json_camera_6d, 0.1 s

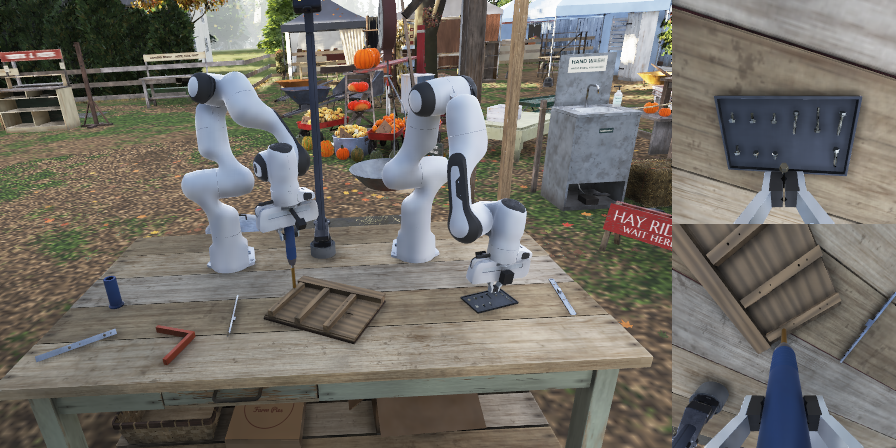R -147 33 1433, 5 92 38, -86 23 -46, 32. L 492 199 1408, -5 90 42, 95 -8 29, 2. Camera 798, -5 -92 -38
{"right": {"position": [-0.147, 0.033, 1.433], "rotation": [0.510, 0.303, -0.805, -0.858, 0.234, -0.456], "gripper": 0.032}, "left": {"position": [0.492, 0.199, 1.408], "rotation": [-0.298, -0.418, 0.859, 0.954, -0.085, 0.289], "gripper": 0.002}}

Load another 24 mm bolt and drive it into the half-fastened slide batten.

{"right": {"position": [-0.147, 0.036, 1.435], "rotation": [0.510, 0.301, -0.806, -0.858, 0.236, -0.455], "gripper": 0.000}, "left": {"position": [0.443, 0.187, 1.403], "rotation": [-0.369, -0.549, 0.749, 0.903, -0.022, 0.429], "gripper": 0.000}}
